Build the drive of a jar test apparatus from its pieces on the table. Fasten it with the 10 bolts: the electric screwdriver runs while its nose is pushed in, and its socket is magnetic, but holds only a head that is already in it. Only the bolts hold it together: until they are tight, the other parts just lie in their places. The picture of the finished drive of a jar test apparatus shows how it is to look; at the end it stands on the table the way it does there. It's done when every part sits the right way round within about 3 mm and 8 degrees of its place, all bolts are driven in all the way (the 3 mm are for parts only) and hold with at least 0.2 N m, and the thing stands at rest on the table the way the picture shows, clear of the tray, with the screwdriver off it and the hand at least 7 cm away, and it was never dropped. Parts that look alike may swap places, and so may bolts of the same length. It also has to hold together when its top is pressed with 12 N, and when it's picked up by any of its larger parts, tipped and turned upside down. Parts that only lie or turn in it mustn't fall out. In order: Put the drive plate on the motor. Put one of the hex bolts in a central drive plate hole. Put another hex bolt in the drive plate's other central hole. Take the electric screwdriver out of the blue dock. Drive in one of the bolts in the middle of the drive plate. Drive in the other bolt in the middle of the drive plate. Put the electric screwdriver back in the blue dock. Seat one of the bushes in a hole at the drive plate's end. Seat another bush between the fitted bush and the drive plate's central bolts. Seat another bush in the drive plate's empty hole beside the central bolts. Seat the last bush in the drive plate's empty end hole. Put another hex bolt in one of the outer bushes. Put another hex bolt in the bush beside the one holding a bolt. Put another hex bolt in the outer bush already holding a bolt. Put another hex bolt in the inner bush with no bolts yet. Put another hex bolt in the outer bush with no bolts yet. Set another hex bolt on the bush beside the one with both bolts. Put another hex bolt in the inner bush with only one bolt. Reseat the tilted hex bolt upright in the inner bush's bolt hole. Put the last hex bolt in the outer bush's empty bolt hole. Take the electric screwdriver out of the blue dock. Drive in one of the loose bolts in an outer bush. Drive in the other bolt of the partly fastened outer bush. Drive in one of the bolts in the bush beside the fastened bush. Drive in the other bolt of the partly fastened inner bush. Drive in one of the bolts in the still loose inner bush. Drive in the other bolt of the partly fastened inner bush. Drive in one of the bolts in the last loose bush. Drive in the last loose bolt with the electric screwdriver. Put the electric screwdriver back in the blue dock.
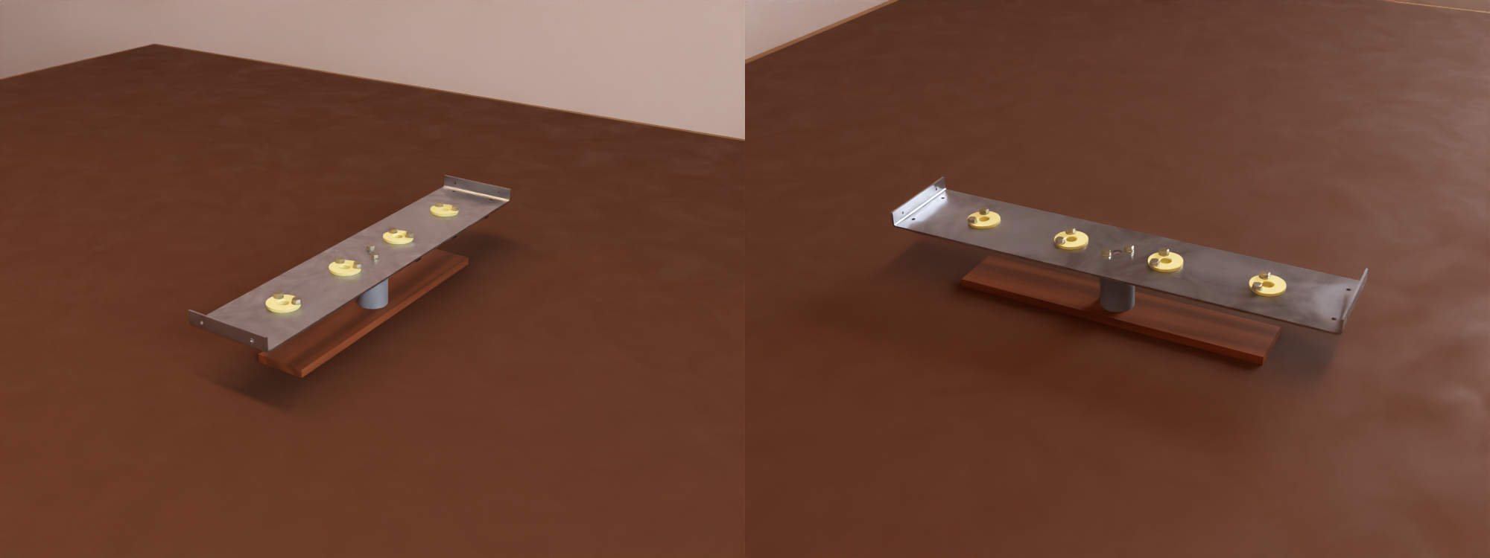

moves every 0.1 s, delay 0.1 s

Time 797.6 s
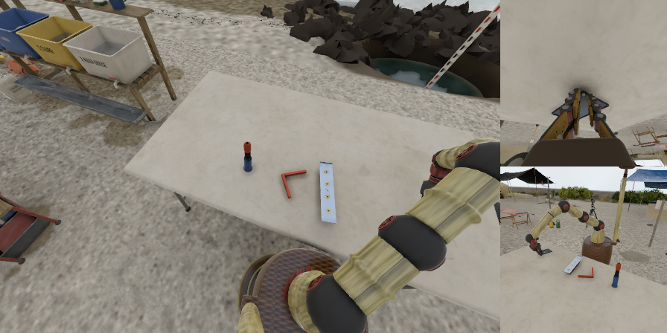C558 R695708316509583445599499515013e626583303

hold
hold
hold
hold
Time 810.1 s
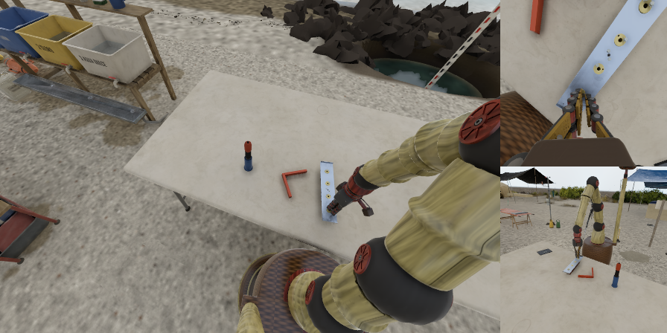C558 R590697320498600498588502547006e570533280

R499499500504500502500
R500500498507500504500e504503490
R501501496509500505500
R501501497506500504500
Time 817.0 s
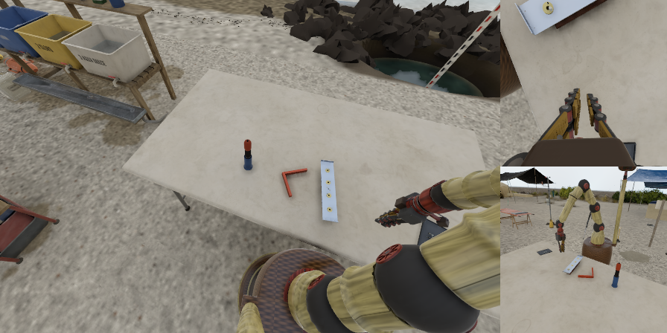C558 R639692307495600504554499584014e591536270

R548503485499485497500
R549503485499484497500
R550504486499485497500
R549504486499486497500
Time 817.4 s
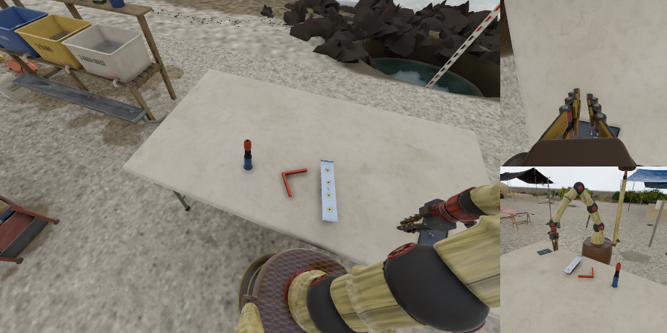C558 R660693302497600502534499594014e602542269

R545506487499487497500
R540507489499487498500
R535508491499488498500
R531509492499490498500
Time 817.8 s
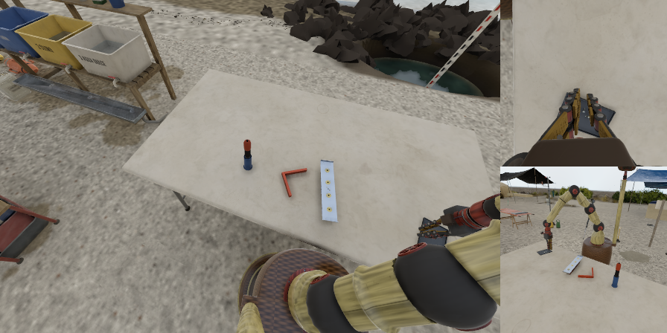C558 R678697297498600501515499599014e613548269

R523510493499493498500
R516512494500495498500
R508512497
R501511499
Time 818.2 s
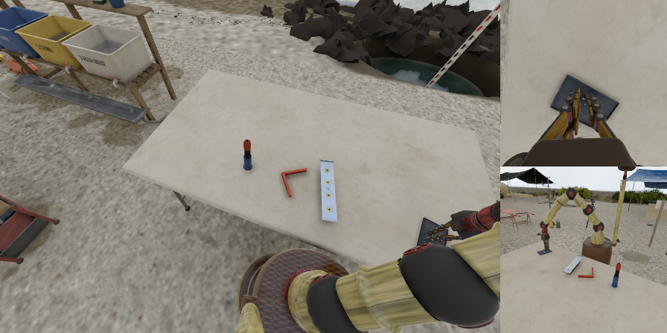C558 R688702295500600500506500600014e620554269

R499505500
hold
hold
hold
hold
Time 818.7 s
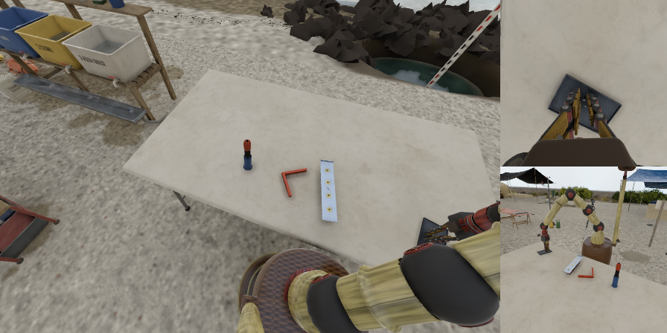C558 R688704295501600500506500600014e622556269

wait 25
R499499499
R499501500500501500500
R499503500499502500500
R498504500
R498504500
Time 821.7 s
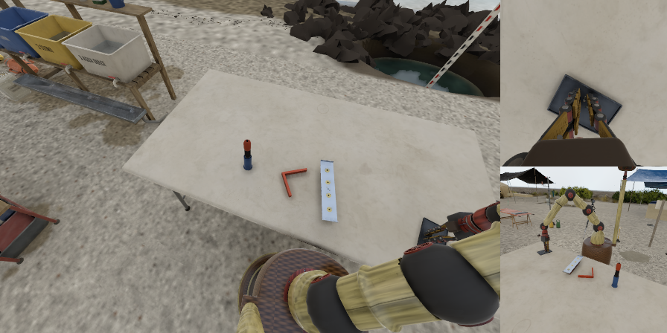C558 R688705295501600500507500600014e622557270

hold
R500499499
R500500499501500500493
hold
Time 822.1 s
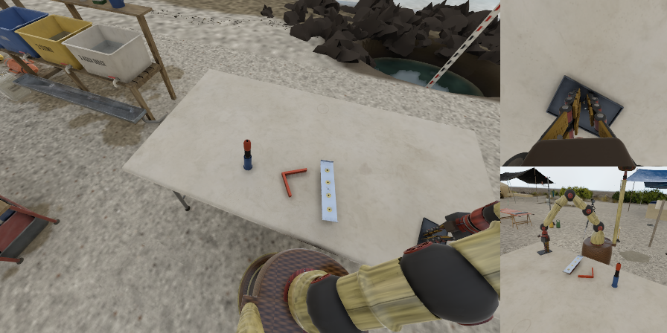C558 R688707295501600499507501600014e623558270

R500497500500500500500
hold
R500500500
R499500499
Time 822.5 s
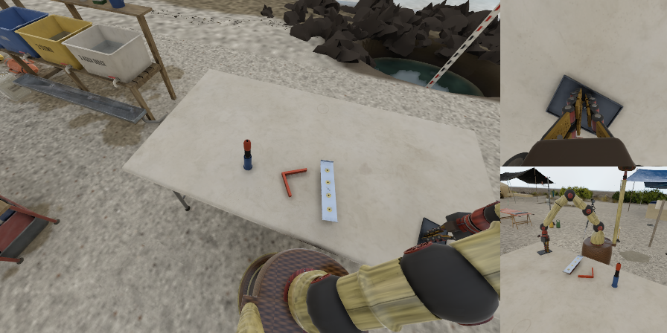C558 R688706295500600500507500600007e623558270

hold
hold
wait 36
R499497498500501500500
R499491497500503500500
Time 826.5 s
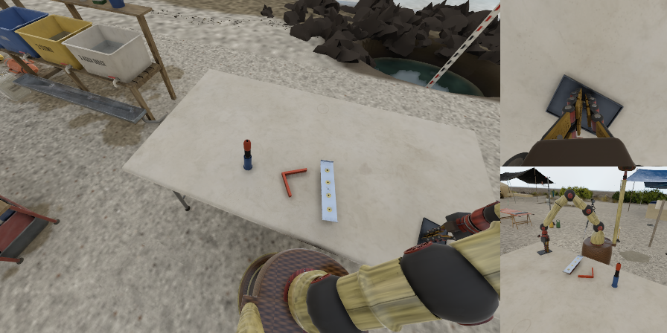C558 R688707295500600500507500600006e623558270

R500488494500508500500
R501489491500513500500
R502494489500517500500
R503497488500518500500
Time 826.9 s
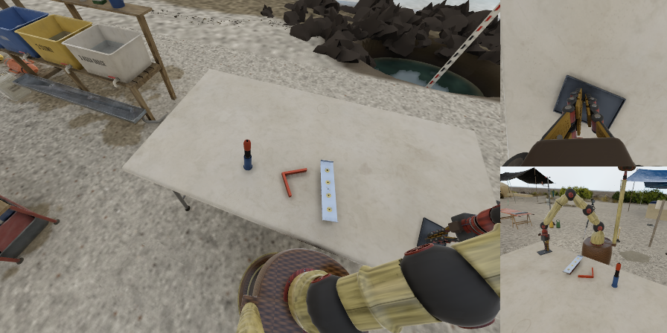C558 R688703292500600500521500598006e622556268

R503498488500518500500
R502497488500518500500
R501497487500518499500
R501498487499518499500
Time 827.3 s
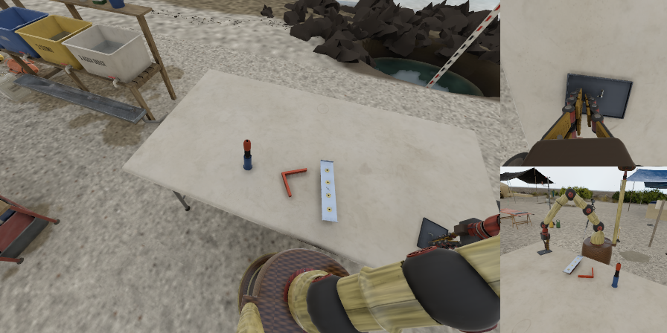C558 R690703288500600500547500588006e622556266

R502498487499518500500
R502498488500518500500
R502498487500518500500
R502498487500518500500
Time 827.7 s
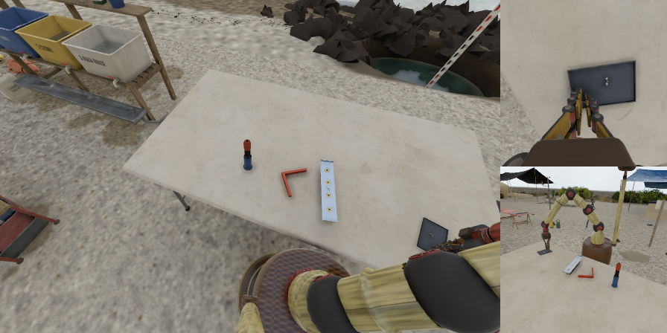C558 R691703283500600499569500573006e623555263

R502499488500518500500
R502499488500518500500
R502500488499516500500
R501501490499513499500
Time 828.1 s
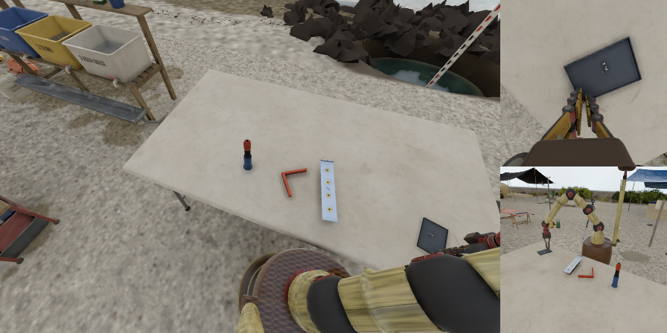C558 R692703278499600499586501552006e624556261

R500503493500509499500
R499503496500505500500
R499503498
hold
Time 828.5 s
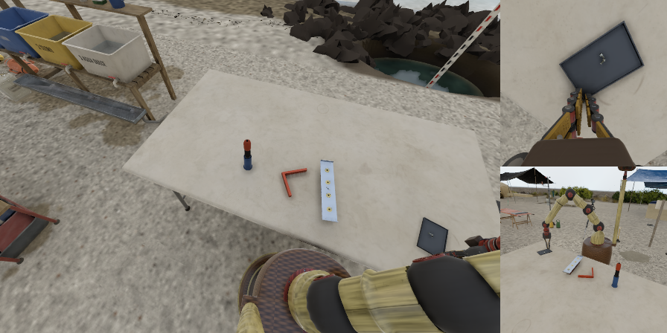C558 R692705275499600499591501542006e625556260

hold
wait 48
R499499500
hold
hold
